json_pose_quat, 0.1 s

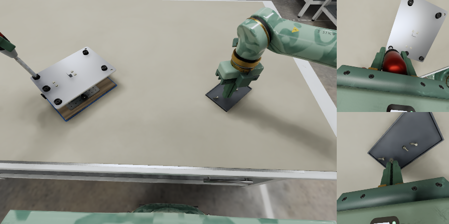R 520 -186 38, -6 2 -100, 22 -97 -3, 3. L 542 434 202, 23 -15 -96, -56 -83 -1, 36. Base. Camera 197 1 456, 51 1 -86, 3 -100 0
{"right": {"position": [0.520, -0.186, 0.038], "rotation": [0.014, -0.993, -0.112, 0.031], "gripper": 0.003}, "left": {"position": [0.542, 0.434, 0.202], "rotation": [0.038, 0.946, -0.293, 0.136], "gripper": 0.036}, "base": [0.000, 0.000, 0.000]}

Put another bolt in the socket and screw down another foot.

{"right": {"position": [0.521, -0.157, 0.049], "rotation": [0.059, -0.986, -0.156, 0.008], "gripper": 0.000}, "left": {"position": [0.542, 0.434, 0.196], "rotation": [0.040, 0.946, -0.293, 0.134], "gripper": 0.000}}
